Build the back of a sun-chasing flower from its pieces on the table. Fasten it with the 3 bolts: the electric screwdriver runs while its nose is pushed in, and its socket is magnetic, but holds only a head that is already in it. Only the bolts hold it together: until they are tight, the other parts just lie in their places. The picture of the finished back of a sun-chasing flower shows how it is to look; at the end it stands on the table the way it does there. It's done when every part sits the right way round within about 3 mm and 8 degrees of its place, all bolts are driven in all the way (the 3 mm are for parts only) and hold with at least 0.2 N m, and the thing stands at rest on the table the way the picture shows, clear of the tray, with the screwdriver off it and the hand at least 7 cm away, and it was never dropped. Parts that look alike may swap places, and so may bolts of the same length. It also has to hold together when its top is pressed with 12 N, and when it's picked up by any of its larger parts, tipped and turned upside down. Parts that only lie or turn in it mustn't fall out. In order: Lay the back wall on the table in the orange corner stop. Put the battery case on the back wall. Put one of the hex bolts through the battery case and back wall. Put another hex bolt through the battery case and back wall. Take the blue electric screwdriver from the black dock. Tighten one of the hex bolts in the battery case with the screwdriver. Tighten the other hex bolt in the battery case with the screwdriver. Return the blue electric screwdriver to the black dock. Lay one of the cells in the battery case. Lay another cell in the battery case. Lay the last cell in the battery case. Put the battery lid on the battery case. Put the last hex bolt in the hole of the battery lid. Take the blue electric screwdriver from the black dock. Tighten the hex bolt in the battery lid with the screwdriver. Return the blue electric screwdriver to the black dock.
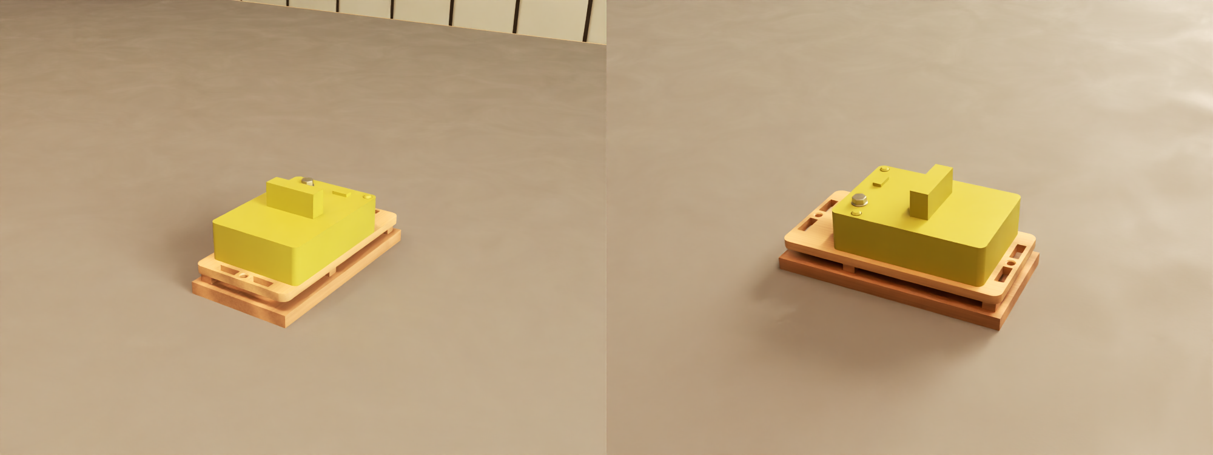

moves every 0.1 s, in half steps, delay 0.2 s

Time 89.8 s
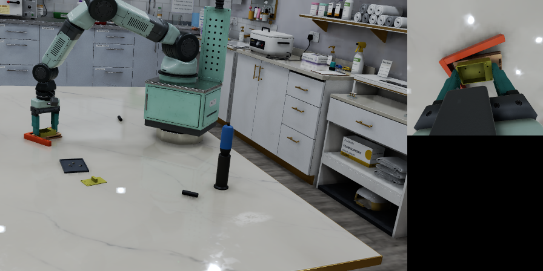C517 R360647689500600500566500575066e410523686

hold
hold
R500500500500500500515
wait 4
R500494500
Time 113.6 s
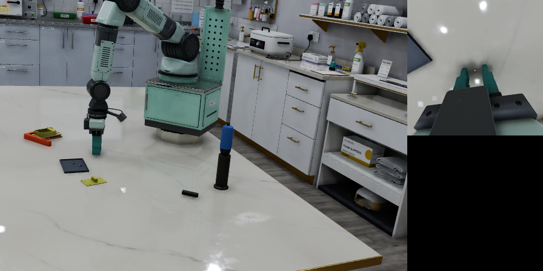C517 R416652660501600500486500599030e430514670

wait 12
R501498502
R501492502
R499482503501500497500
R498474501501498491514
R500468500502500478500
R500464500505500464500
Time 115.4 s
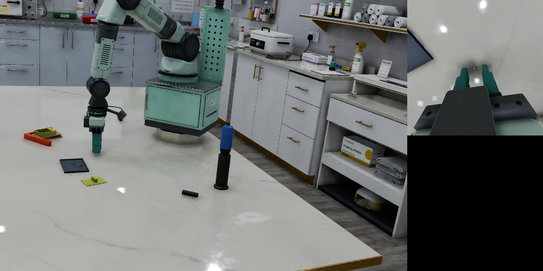C517 R416649660503600501486500599030e430511672

R503468501506500452500
R503474501508500445500
R502482499507500439500
R504490498507500439500
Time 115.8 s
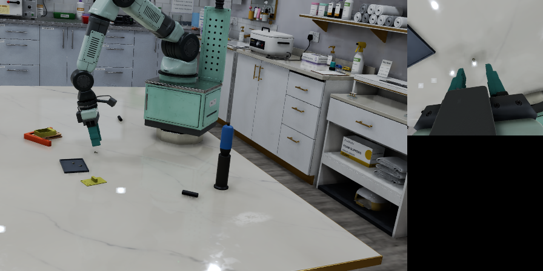C517 R416642660535594505486500599044e423513678

R503498501509500438500
R503504501509500438500
R503512501506500441500
R502518499505500448500
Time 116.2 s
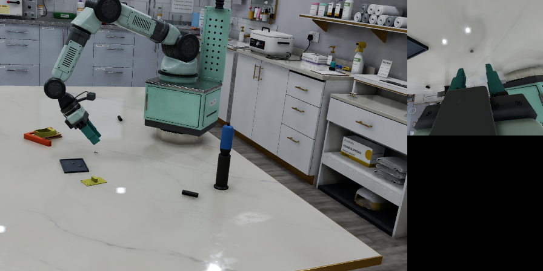C517 R416641660572569510486500599044e410532681

R500518500505500459500
R502516499504500472500
R502510499503500486500
hold
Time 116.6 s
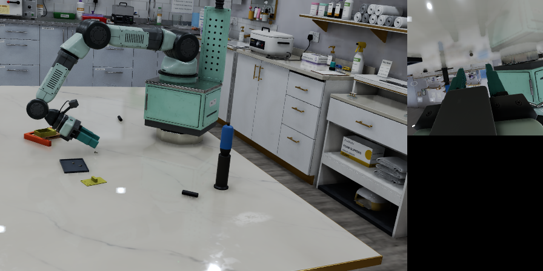C517 R416644660589545512486500599044e404553682

R500502500499500498500
hold
hold
hold
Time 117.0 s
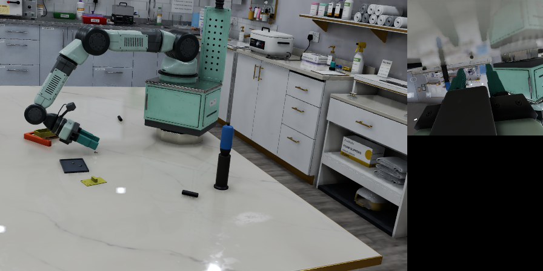C517 R416644661590542513486500599044e404555683

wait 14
R500500500500500500472
R500502500
R500504500500502500500
R500504500
R499506498
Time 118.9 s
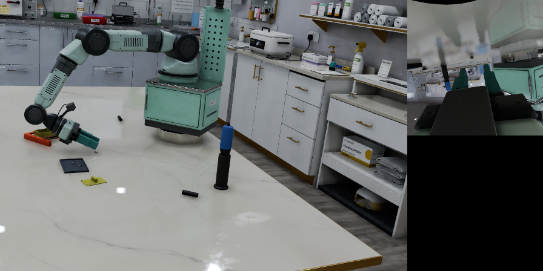C517 R416644660590542513486501599028e404555683

R499508498500502500500
R500508500
R498510501
R498512501500502500500
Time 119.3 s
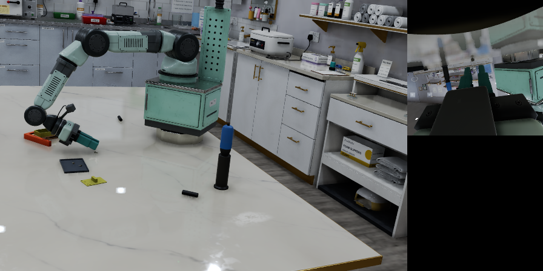C517 R416646660590542511488500599016e404557683

R500512500
R501512497
R501508497
hold
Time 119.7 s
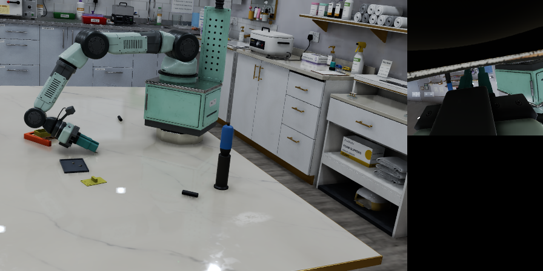C517 R416648660590542510489500599016e403559683

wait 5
R500502500
R500504500
R502506499
R500506500
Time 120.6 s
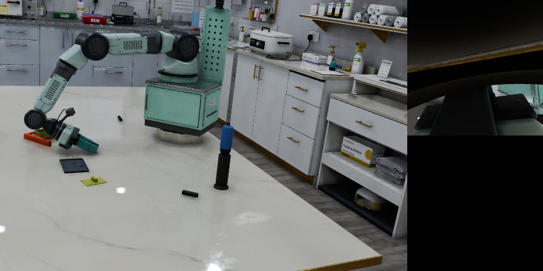C517 R416649660590542510489500599016e404560683

R500500500
hold
hold
hold
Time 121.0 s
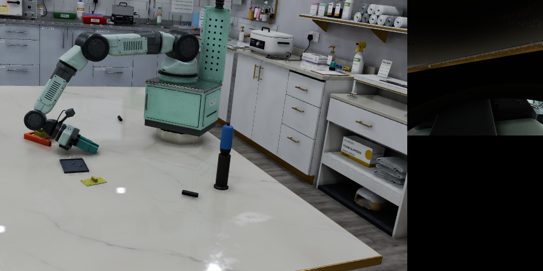C517 R416649660590542510488500599016e404560683

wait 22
R500500500500500500484
hold
hold
hold
hold
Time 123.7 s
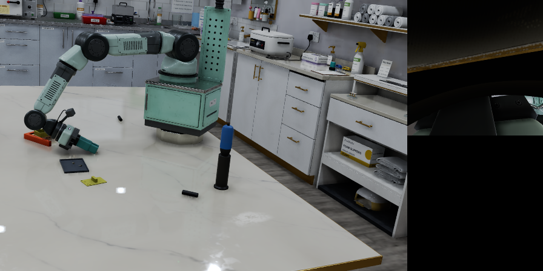C517 R416649660590542510489500599006e404560683

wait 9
R500498500
R500494500
R498488501501500502500
R489480505499498507500
R477472512498496516500
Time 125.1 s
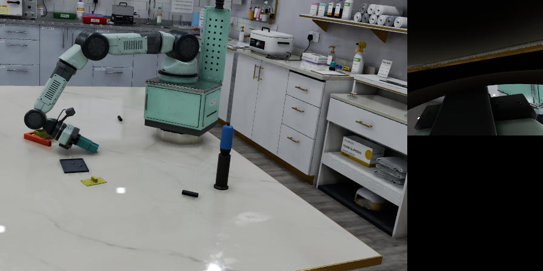C517 R416649660590542510489500599006e404559683

R460470523498496527500
R439470531494494539500
R423474538492492549500
R411478542492492555500
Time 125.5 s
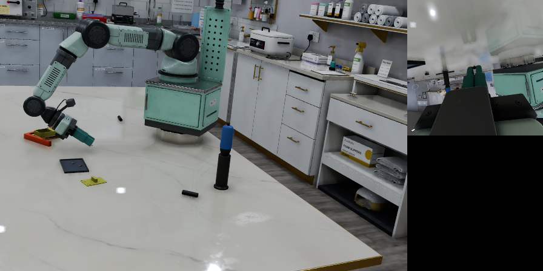C517 R408642664580559511485501599006e404544684

R407484542491492558500
R402490540489490558500
R400494541487490559500
R397498544487490559500
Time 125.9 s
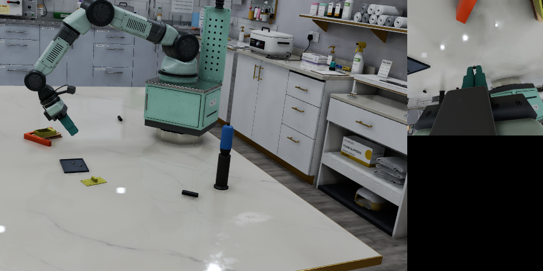C517 R388639673549587510479501598006e407525688

R397504544485492560500
R401510543487492557500
R417512536486492551500
R437512526489494541500
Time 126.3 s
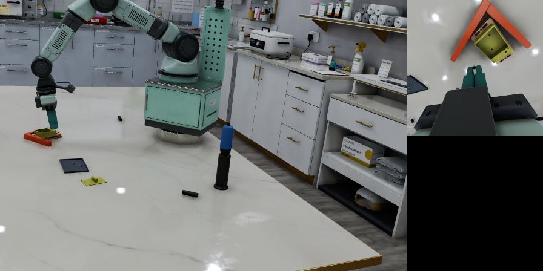C517 R367640682508600502473500596006e409516694

R457510515492496527500
R474506506495498515500
R489504505
R498502501499500503500
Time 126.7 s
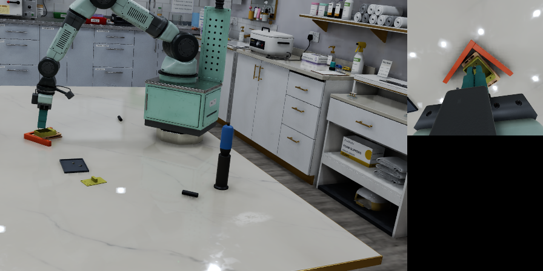C517 R356641686487599496469500595006e407514700

hold
hold
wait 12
R503504501
R505508502
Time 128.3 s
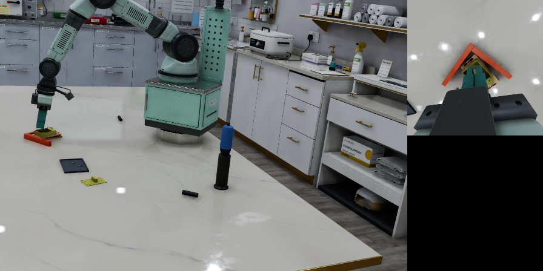C517 R356642686486599495469500595006e407514700

R508510503
R510510503
R509508501
R507508501
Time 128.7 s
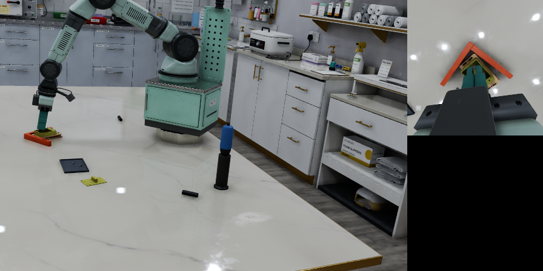C517 R358643687486599495469500595006e406515700

R502508499
R500510500
R500508500
R500508500
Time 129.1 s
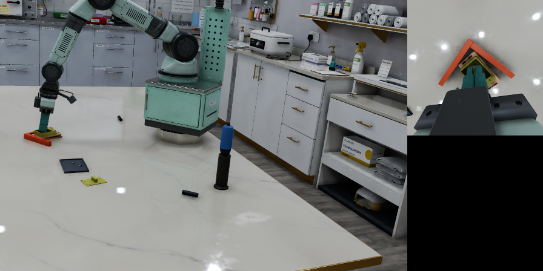C517 R358645687486599495469500595006e406516700

R500506500
R498504501
R498504501
R500506500
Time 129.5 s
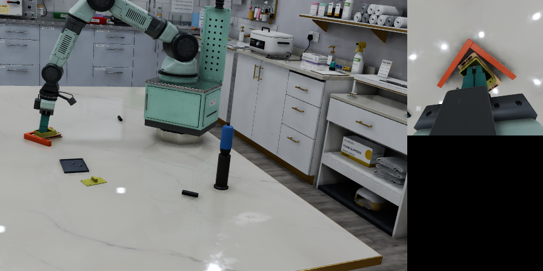C517 R358647687486599495469500595006e405517700

R501508502
R501506502
R501504502
hold
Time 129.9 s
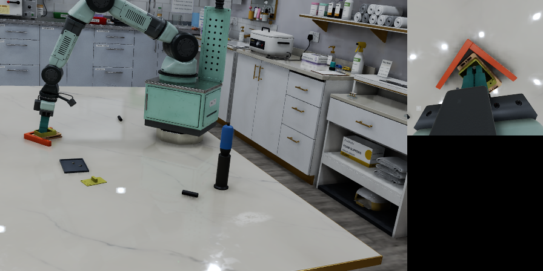C517 R358648687486599495469500595006e404518700

R500500500
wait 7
R500502500500500500514
R500502500500500500504
R500500500
R498494501500500500497
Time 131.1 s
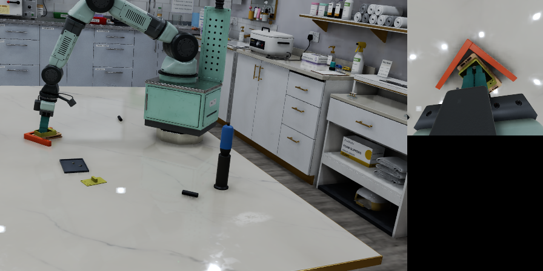C517 R358648687486599495469500595010e404518700

R499486498
R500478500500500500503
R500474500
R500476500
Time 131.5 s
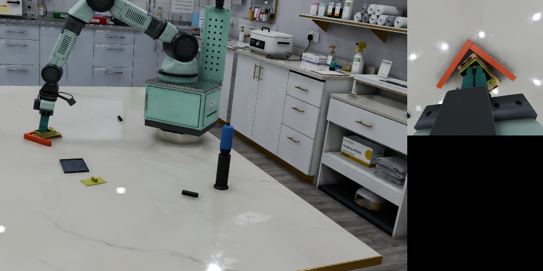C517 R358646687486599495469500595007e405516700

R499482498500500500534
hold
hold
R500500500
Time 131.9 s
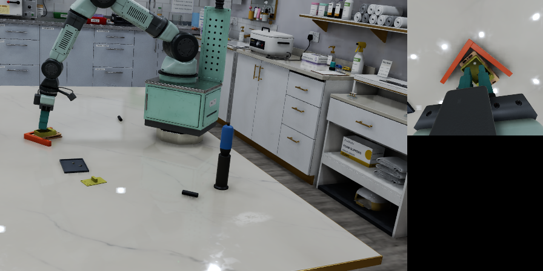C517 R358641687486599495469500595031e407513700

hold
hold
hold
hold
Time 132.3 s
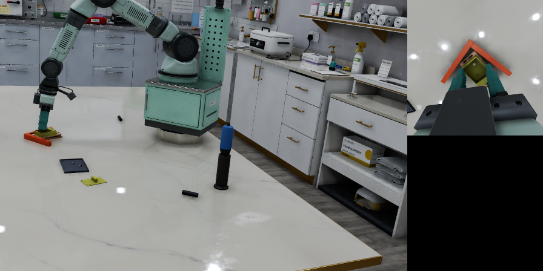C517 R358641687486599495469500595043e407513700

hold
hold
hold
hold
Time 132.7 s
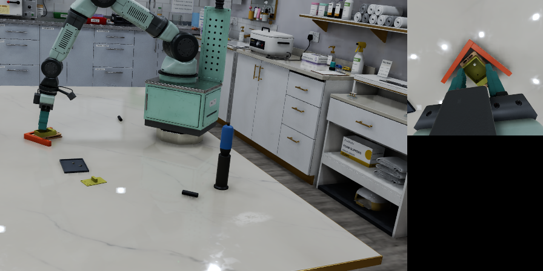C517 R358641687486599495469500595043e407513700

hold
hold
hold
hold
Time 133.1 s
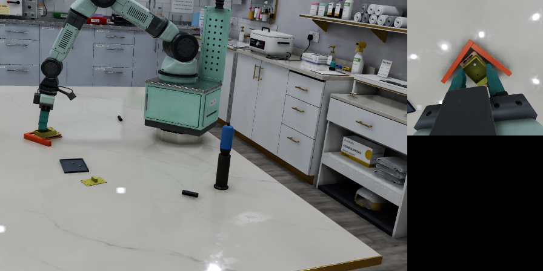C517 R358641687486599495469500595043e407513700

hold
hold
hold
hold
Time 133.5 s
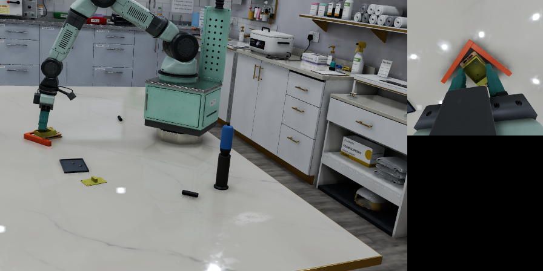C517 R358641687486599495469500595043e407513700

hold
hold
hold
hold
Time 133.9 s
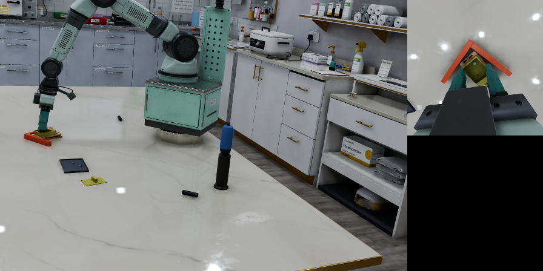C517 R358641687486599495469500595043e407513700

hold
hold
hold
hold
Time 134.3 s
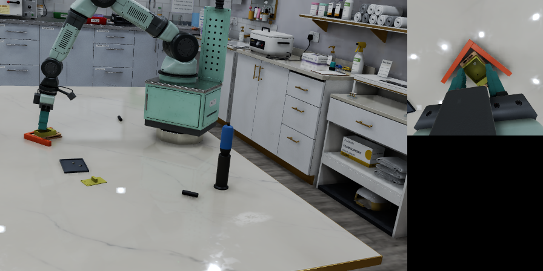C517 R358641687486599495469500595043e407513700

hold
hold
hold
hold
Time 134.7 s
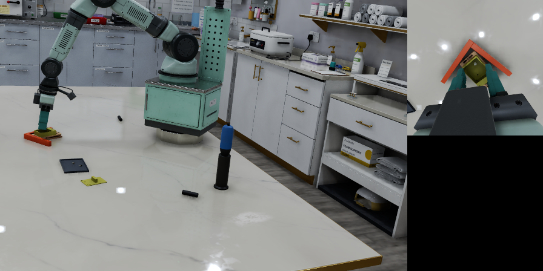C517 R358641687486599495469500595043e407513700

hold
hold
hold
hold
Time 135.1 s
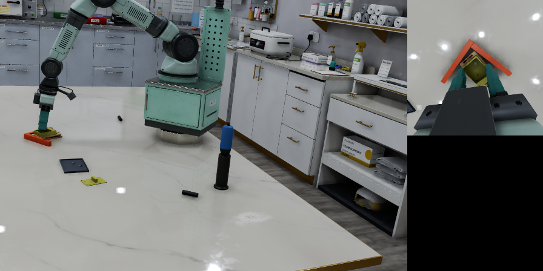C517 R358641687486599495469500595043e407513700

hold
hold
hold
hold
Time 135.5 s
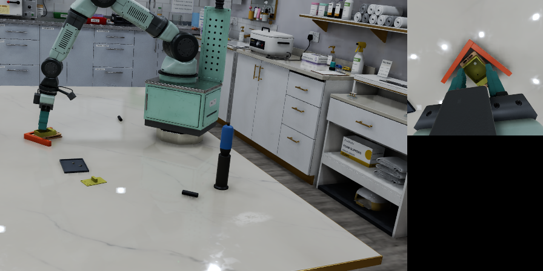C517 R358641687486599495469500595043e407513700

hold
hold
hold
hold
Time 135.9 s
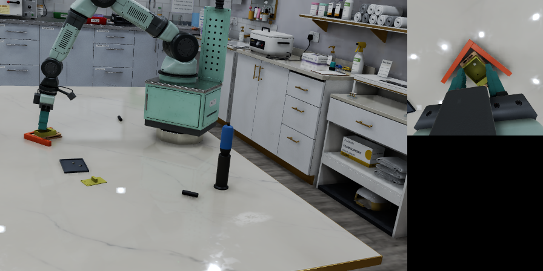C517 R358641687486599495469500595043e407513700

hold
hold
hold
hold
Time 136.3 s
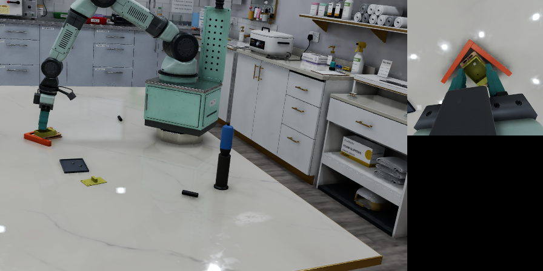C517 R358641687486599495469500595043e407513700

hold
hold
hold
hold
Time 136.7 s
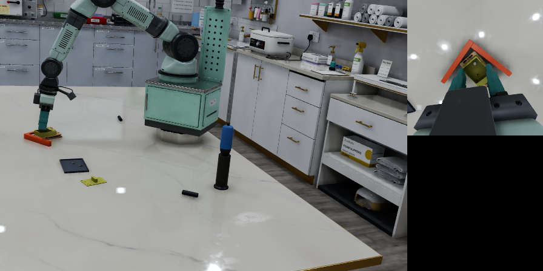C517 R358641687486599495469500595043e407513700

hold
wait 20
R500498500
R501494497500498500500
R506488493500494496500
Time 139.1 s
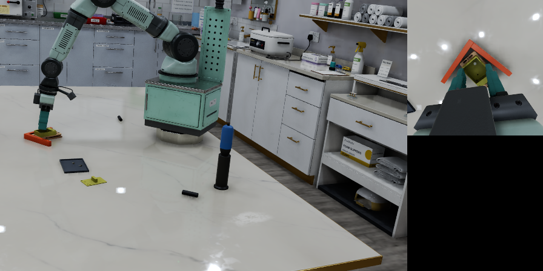C517 R358641687486599495469500595043e407513700

R517482482504484490500
R527480472507474484500
R539482458511462478500
R548484448517452472500
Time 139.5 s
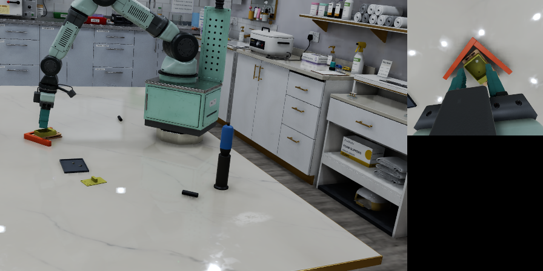C517 R360638684491600496461500592043e409511699

R554488441520446470500
R554494441525444472500
R550498443527446476500
R550500443530444477500
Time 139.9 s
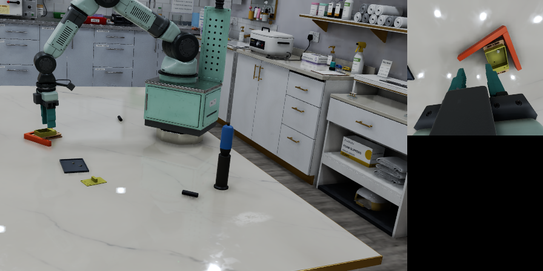C517 R371635673510599509431500573043e412515689

R549500446533444480500
R549502446534444484500
R545502445536444488500
R541504447536444492500
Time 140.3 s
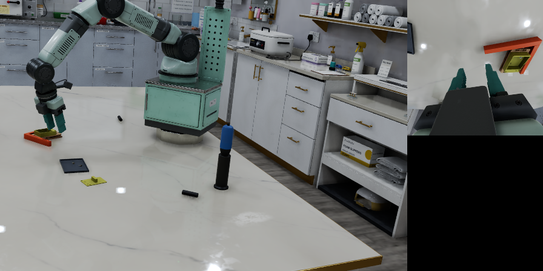C517 R381635661515592537408500539043e419525673

R540506445537444496500
R540508445537444500500
R538510444536446503500
R538512439537444506500
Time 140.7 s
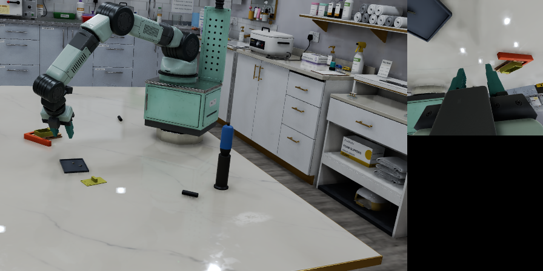C517 R390636650499578563400500499043e432538658

R532516442537444511500
R532518442534446514500
R529520445528452515500
R527518450521460515500
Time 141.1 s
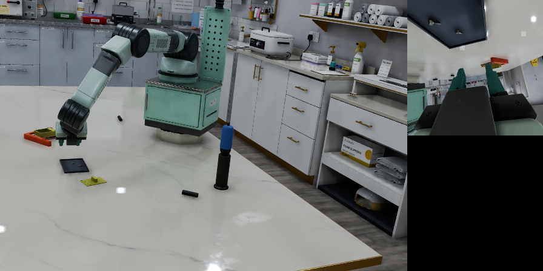C517 R398639637467558574409501459043e449554647

R517514467515474511500
R510512481509484505500
R503506492503492503500
hold
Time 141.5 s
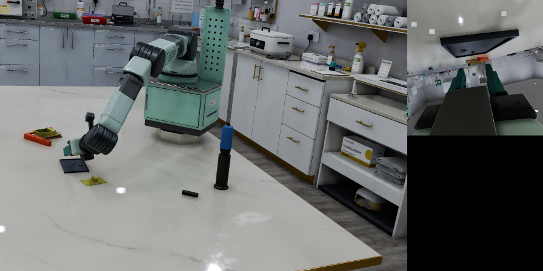C517 R403642628444543570422500437043e459564644

R500500500
hold
hold
hold
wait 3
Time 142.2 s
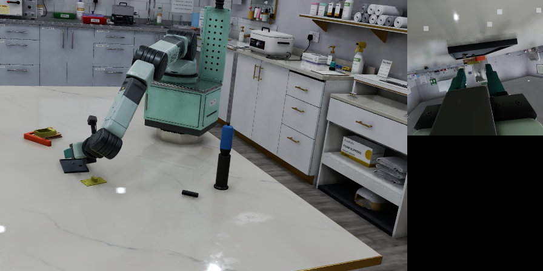C517 R403643628442542569423500436043e460564644

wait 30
R500500500500500500472
R500502500
R499506498
R499508498500498500500
R499510498
R499508498500496500500
R499508498
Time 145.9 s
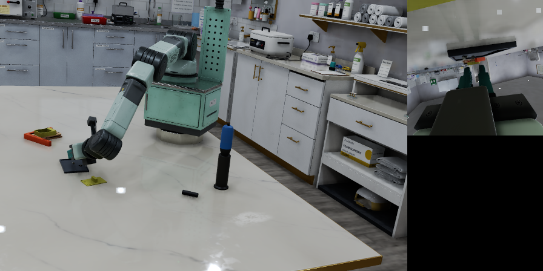C517 R403644628441542569424500435015e460566644

R499510498
R499514498500498500500
R500512500
R500510500
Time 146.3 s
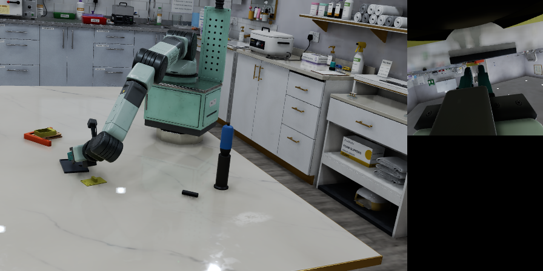C517 R403646627440542568425500434015e460568644

R500506500
hold
hold
hold
